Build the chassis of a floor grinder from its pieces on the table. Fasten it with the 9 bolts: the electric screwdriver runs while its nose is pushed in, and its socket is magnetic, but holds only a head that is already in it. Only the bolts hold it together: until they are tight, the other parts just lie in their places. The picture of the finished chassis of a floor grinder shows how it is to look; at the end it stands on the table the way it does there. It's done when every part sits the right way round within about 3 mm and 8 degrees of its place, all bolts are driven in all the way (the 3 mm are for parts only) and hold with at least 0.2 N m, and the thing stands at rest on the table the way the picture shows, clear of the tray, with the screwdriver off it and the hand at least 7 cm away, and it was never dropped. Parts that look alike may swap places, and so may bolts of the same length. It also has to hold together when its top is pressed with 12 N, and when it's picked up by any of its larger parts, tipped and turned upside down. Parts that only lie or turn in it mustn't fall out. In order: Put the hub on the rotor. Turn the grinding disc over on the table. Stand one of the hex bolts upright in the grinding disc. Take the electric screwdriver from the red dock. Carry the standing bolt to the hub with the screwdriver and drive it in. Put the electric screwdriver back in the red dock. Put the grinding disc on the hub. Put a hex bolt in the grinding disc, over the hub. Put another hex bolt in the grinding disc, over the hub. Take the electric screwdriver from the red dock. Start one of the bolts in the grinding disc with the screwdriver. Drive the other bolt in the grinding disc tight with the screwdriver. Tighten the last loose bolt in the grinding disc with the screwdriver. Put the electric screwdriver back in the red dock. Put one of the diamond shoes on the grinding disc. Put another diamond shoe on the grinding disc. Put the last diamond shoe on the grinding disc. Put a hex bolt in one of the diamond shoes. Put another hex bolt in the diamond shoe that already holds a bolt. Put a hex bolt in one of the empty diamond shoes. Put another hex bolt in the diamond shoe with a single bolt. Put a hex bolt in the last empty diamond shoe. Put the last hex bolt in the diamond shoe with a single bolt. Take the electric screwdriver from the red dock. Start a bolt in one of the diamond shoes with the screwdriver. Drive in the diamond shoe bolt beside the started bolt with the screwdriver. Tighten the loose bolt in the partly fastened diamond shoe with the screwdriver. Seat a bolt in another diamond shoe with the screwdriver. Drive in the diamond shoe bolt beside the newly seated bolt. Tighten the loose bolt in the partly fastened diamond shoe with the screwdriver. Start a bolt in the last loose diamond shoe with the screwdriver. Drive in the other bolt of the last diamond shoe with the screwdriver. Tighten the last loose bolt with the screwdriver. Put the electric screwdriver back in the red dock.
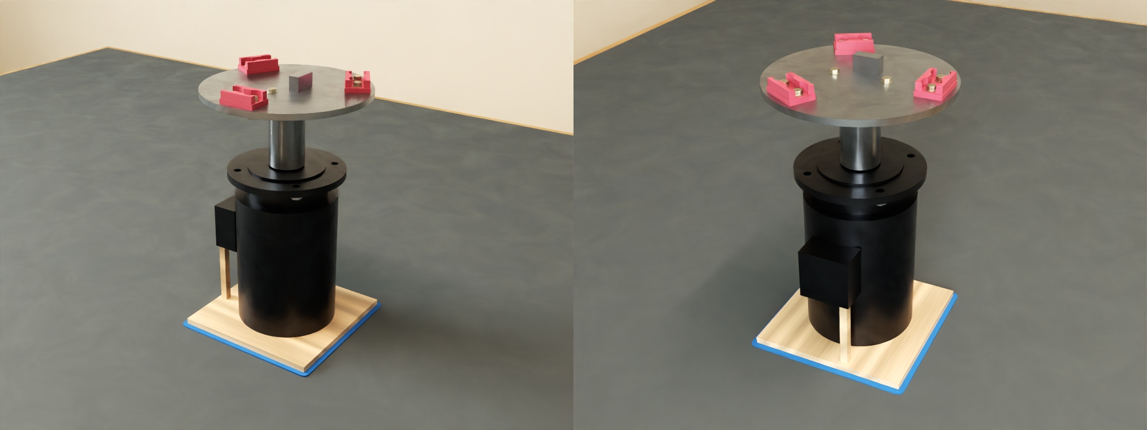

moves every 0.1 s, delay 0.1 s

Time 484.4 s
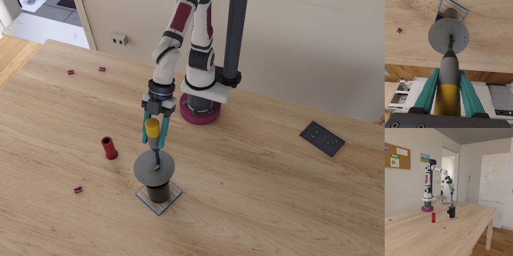C555 R474702374480586453593501463037

hold
hold
hold
hold
hold
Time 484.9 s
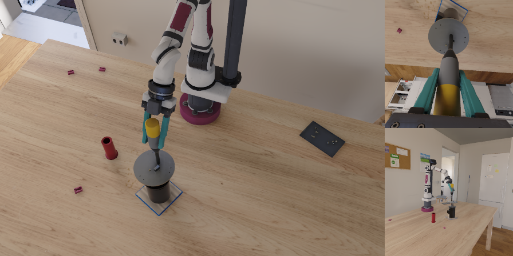C555 R474702374480586453593501463037

hold
hold
hold
hold
hold
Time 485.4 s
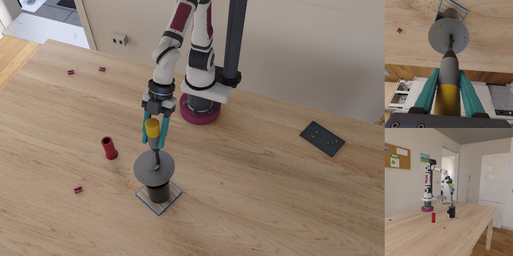C555 R474702374480586453593501463037

hold
hold
hold
hold
hold
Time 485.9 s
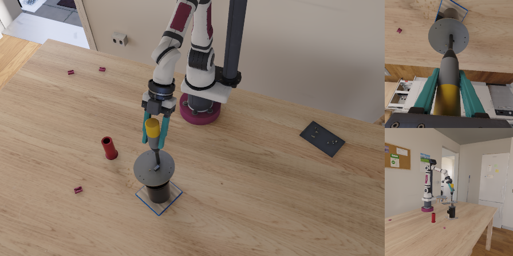C555 R474702374480586453593501463037

hold
hold
hold
hold
hold
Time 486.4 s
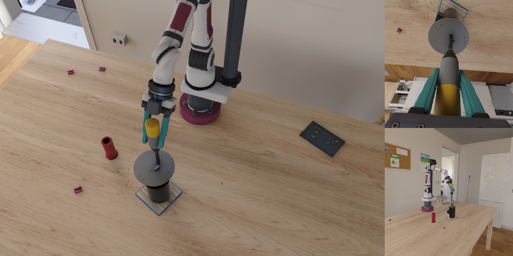C555 R474702374480586453593501463037

hold
hold
hold
R500500500
R500495500
